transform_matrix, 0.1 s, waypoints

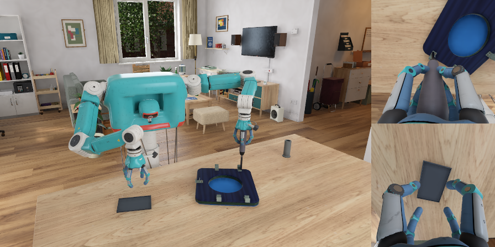R 455 -129 120, 0 0 -100, 77 -64 0, 69, tips 0 -42 123, 42 0 123, 0 41 123, -41 0 123. L 381 426 193, -2 0 -100, 82 -57 -1, 22, tips 0 17 122, 18 0 122, 0 -18 122, -17 0 122. Base. Camera 1447 -210 703, -91 28 -32, 30 95 -2
right matrix: 0.643 0.766 0.000 0.455 0.766 -0.643 -0.004 -0.129 -0.004 0.003 -1.000 0.120; gripper: 0.069; thumb: 0.000 -0.042 0.123; index: 0.042 0.000 0.123; middle: 0.000 0.041 0.123; ring: -0.041 0.000 0.123
left matrix: 0.572 0.820 -0.016 0.381 0.820 -0.572 0.003 0.426 -0.007 -0.015 -1.000 0.193; gripper: 0.022; thumb: 0.000 0.017 0.122; index: 0.018 0.000 0.122; middle: 0.000 -0.018 0.122; ring: -0.017 0.000 0.122
base: 0.000 0.000 0.000

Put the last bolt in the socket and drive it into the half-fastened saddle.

right matrix: 0.643 0.766 0.000 0.455 0.766 -0.643 -0.005 -0.128 -0.004 0.003 -1.000 0.120; thumb: 0.000 -0.041 0.123
left matrix: 0.573 0.820 -0.018 0.382 0.820 -0.573 0.002 0.426 -0.008 -0.016 -1.000 0.188; gripper: 0.007; thumb: 0.001 -0.014 0.098; index: -0.025 -0.002 0.082; middle: 0.002 0.025 0.081; ring: 0.024 -0.002 0.084
